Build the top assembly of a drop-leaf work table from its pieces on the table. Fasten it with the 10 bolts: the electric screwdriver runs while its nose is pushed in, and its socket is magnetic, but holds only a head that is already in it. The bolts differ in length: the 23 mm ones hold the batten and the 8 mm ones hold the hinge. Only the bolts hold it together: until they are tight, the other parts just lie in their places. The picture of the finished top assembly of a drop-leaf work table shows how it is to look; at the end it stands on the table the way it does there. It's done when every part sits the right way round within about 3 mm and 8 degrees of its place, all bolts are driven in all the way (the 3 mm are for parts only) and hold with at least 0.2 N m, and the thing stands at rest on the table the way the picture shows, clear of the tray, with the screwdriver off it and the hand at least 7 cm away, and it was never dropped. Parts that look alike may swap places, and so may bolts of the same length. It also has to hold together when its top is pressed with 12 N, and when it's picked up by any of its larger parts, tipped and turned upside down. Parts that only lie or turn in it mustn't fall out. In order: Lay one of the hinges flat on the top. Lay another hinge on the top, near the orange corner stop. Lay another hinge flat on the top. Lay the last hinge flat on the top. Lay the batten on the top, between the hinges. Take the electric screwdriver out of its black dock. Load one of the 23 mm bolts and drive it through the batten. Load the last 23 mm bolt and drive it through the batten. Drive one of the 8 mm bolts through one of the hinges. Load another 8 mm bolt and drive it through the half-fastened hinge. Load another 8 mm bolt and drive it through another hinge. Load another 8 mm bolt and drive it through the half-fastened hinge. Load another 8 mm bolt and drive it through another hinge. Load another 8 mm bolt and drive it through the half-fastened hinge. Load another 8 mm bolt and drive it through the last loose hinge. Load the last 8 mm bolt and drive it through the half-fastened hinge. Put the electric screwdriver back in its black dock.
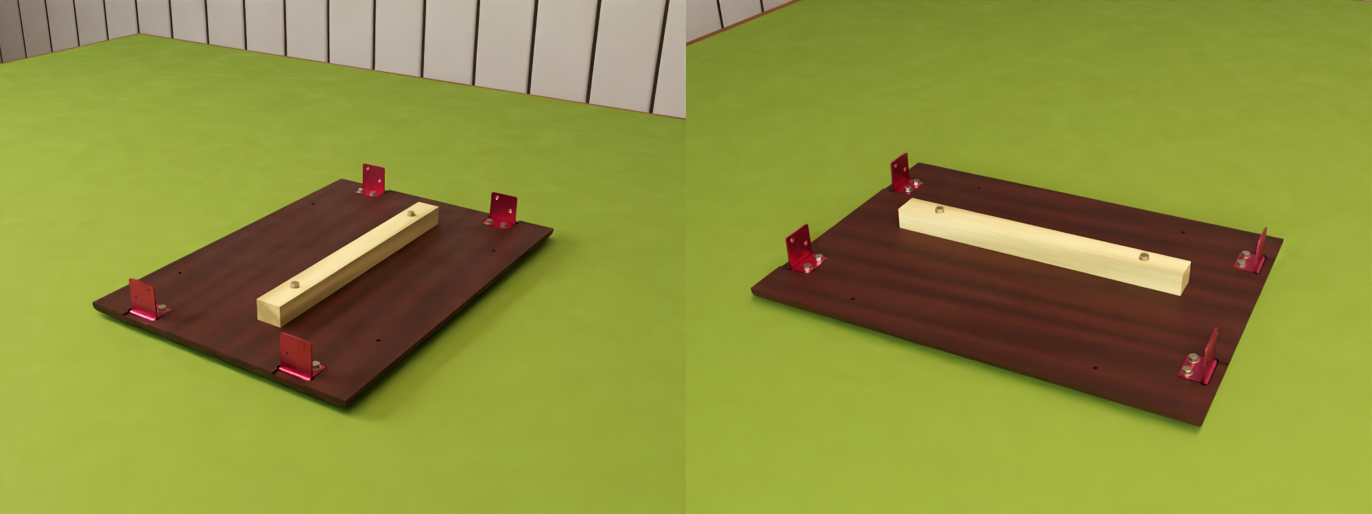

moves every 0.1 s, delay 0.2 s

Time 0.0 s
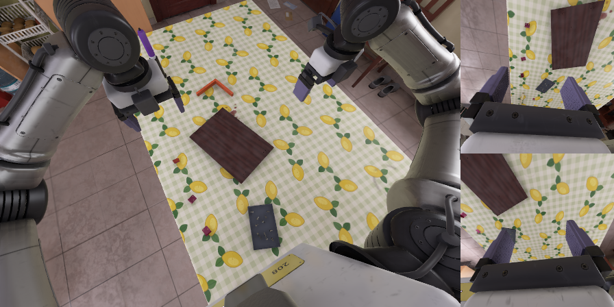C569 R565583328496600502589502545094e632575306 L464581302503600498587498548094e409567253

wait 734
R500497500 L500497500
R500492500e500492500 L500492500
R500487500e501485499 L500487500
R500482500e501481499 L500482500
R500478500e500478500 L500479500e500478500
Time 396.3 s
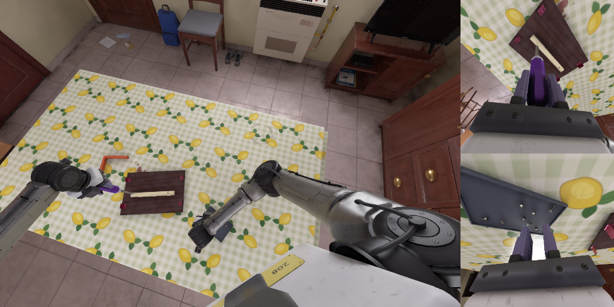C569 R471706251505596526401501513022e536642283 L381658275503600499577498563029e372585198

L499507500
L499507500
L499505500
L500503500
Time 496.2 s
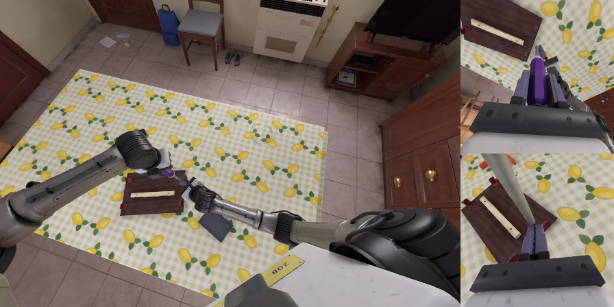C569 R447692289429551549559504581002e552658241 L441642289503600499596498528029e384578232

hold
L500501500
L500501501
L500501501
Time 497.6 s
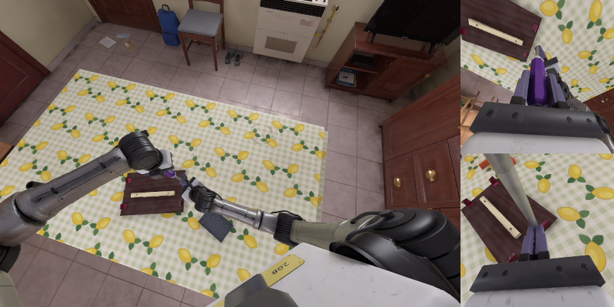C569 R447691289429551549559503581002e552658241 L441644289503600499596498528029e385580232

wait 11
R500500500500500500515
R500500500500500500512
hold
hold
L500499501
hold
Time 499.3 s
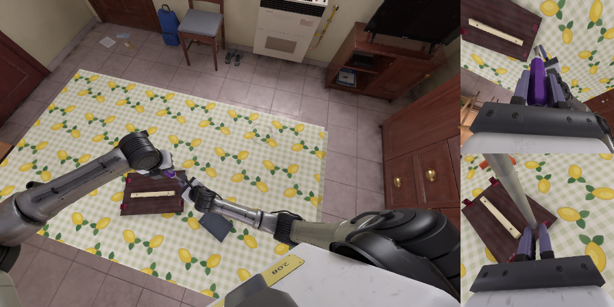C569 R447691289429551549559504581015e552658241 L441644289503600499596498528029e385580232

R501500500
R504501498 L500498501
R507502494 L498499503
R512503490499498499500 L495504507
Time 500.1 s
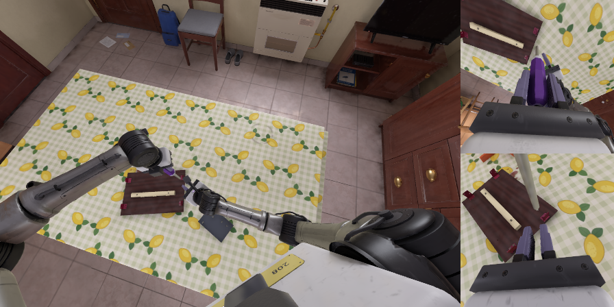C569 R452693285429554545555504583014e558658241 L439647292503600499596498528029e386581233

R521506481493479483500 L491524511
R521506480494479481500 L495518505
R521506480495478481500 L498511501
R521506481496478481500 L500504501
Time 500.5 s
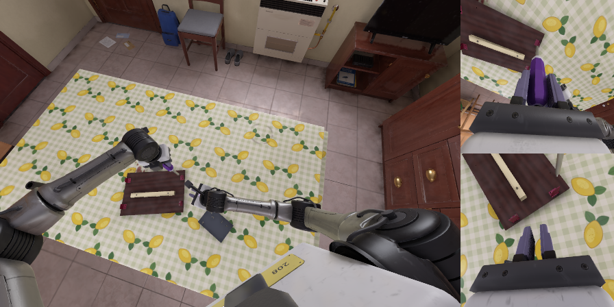C569 R461694278434572521533502594014e568657255 L433658299503600499596498528029e388587235

R521505482498478480500
R522504482500478480500
R522504482501478481500
R523504482503479481500
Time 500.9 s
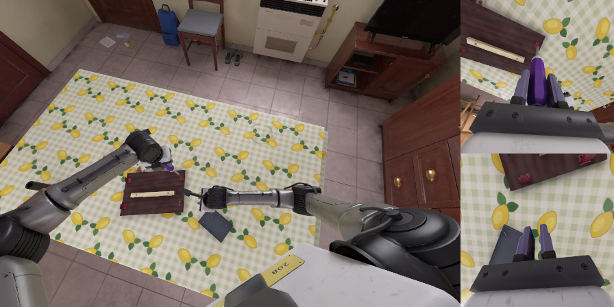C569 R470696270455589499501502600014e568654268 L433661300503600499596498528029e389588235

R523504483505479480504
R521503483506478481500
R520502484508478482503
R521502485510479483500
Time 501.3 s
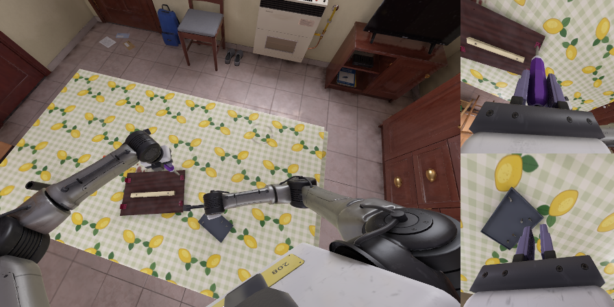C569 R478697263483598494470501595014e565652274 L433661300503600499596498528029e389588235

R520503487511479483500
R519505488511479484500
R516508490511480486504
R512512494510484489500
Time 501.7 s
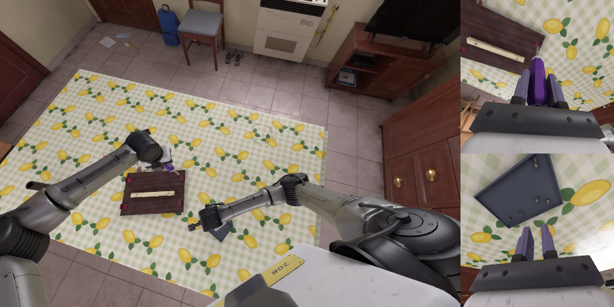C569 R486698256509599507441500581017e558651276 L433661300503600499596498528029e389588235

R507514497508488493505
R503514499505493496500
R501511500502497498500
hold
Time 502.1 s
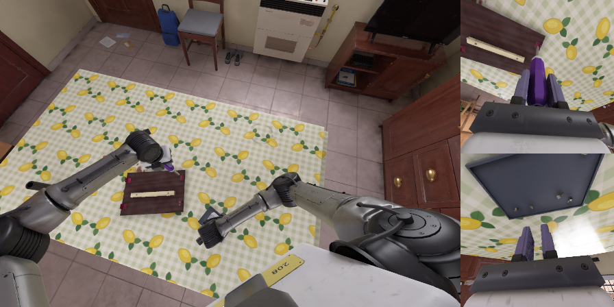C569 R490702252521594525423500564017e553650275 L433661300503600499596498528029e389588235

R500501500500499500500
hold
hold
hold
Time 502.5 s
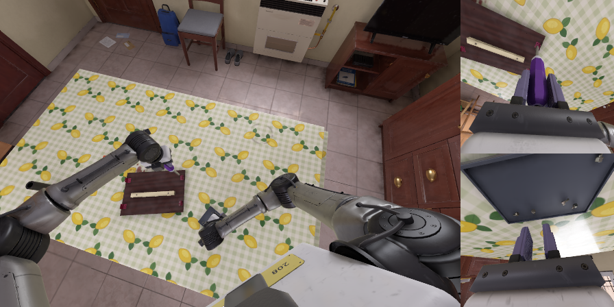C569 R490705252522593528421501561022e552651274 L433661300503600499596498528029e389588235

hold
hold
hold
hold
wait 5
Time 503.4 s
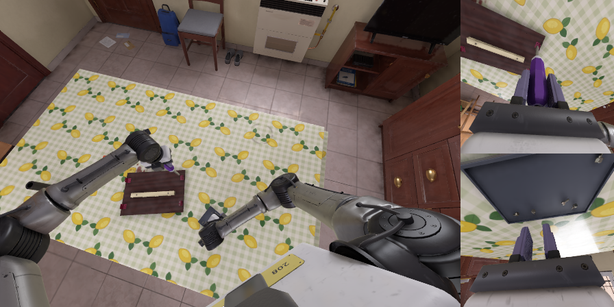C569 R490705252522593528421500561022e552651274 L433661300503600499596498528029e389588235

hold
hold
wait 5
L500501500
L500504500e501499502
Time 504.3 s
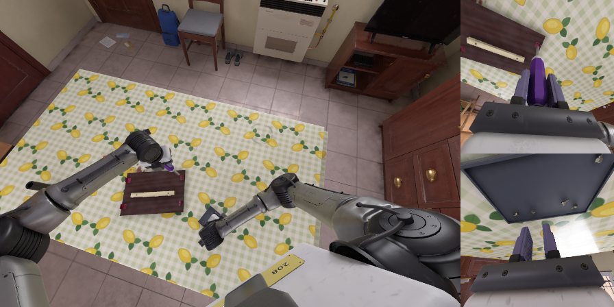C569 R490705252522593528421500561022e552651274 L433661300503600499596498528029e389588235

L500508500
L499512500
L499514500
L500512500
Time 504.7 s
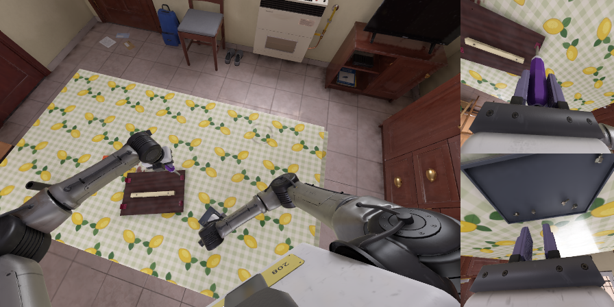C569 R490705252522593528421500561022e552651274 L433664300503600499596498528029e390589236

L500507500
L500503501
L500501501
L500501500
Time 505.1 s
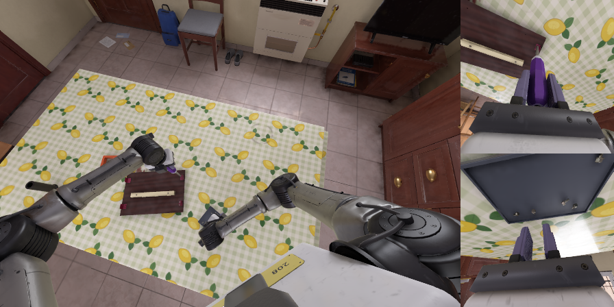C569 R490705252522593528421500561022e552651274 L433669300503600499596498528029e391592236

L500501500
L500501500
L500501500
L500501500
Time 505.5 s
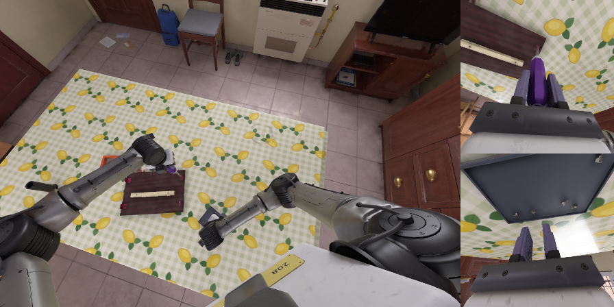C569 R490705252522593528421500561022e552651274 L433669300503600499596498528029e391592236

L500501500
L500501500
hold
L500500500
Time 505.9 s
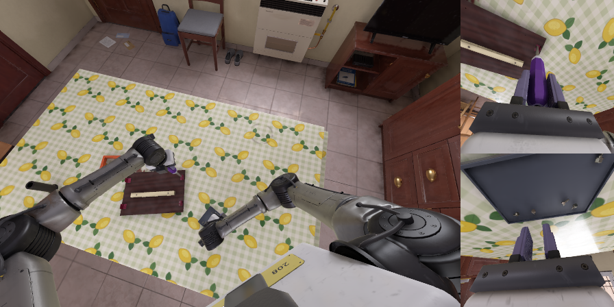C569 R490705252522593528421500561022e552651274 L433670300503600499596498528029e391593236

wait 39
R500500500500500500487
R500501500 L499500501
R500503500
R500506500 L500501500
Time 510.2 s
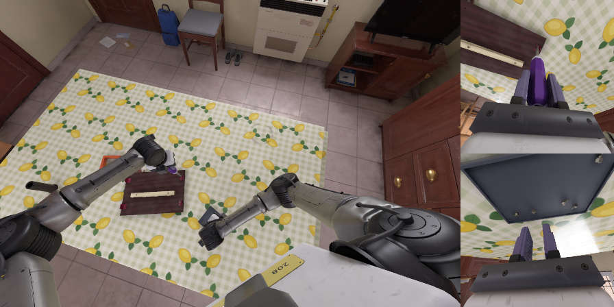C569 R490705252522593528421500561022e552651274 L433671300503600499596498528029e391593236

R499508500 L500502500
R499509500 L500503500
R499508500 L499503500
R500506500 L500504500
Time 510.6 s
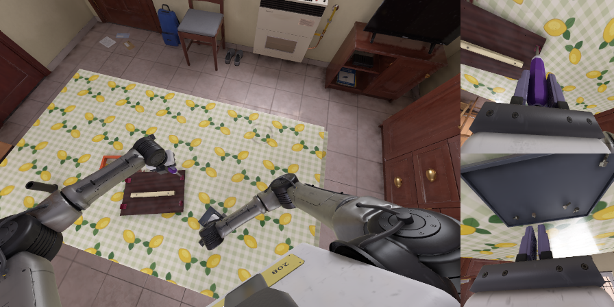C569 R490708252522593528421501561007e552651274 L433671300503600498596498528029e392593236

R500504500
R500503500 L500503500
hold
R501501499
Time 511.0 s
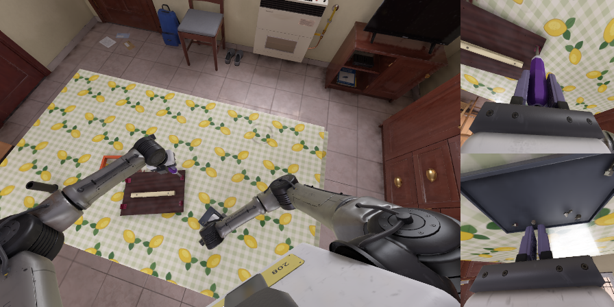C569 R490710252522593528421501561007e552651273 L433672300503600498596498528029e392594236

R501502500 L500503499
R501502500
hold
R501501500 L499503500
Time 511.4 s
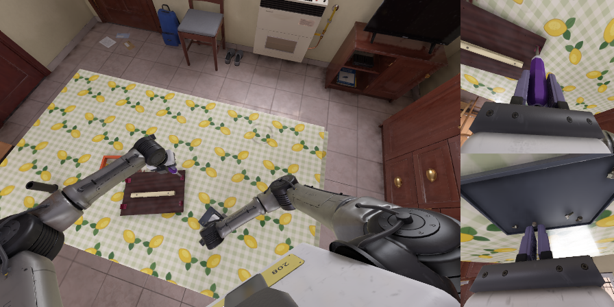C569 R490711252522593528421500561007e552651272 L433672300503600498596498528029e392594236

hold
R500501500
R500501500500500500493 L500503499
hold
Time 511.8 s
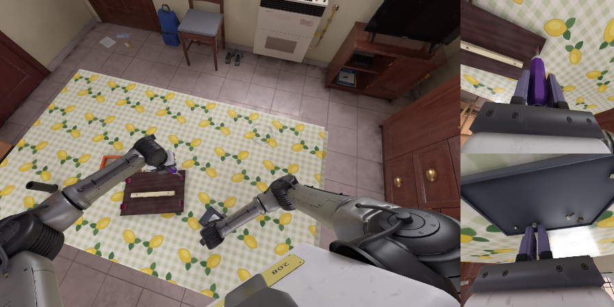C569 R490712252522593528421500561007e552651272 L433672300503600498596498528029e392594236

hold
hold
hold
R500501500
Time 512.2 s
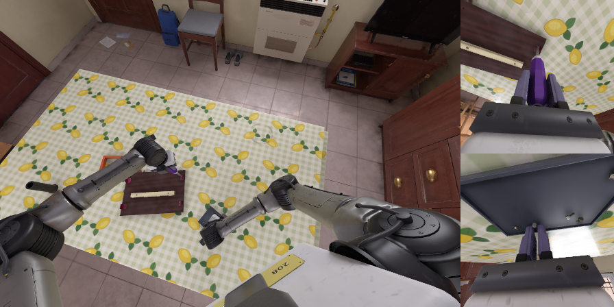C569 R490712252522593528421501561007e552651272 L433672300503600498596498528029e392594236

hold
hold
L500503499
hold
hold
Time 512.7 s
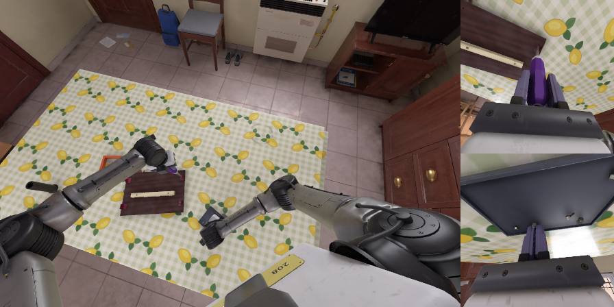C569 R490712252522593528421500561002e552651272 L433672300503600498596498528029e392594236

hold
hold
L500503500
hold
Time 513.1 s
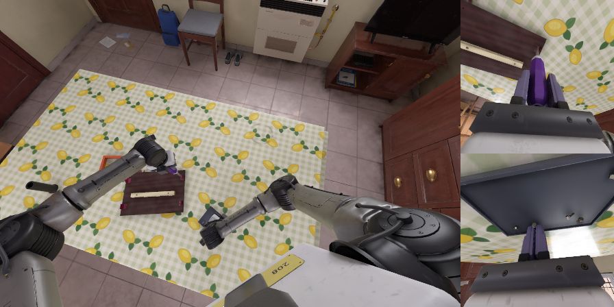C569 R490712252522593528421500561002e552651272 L433672300503600498596498528029e392594236

hold
L499504499
hold
hold
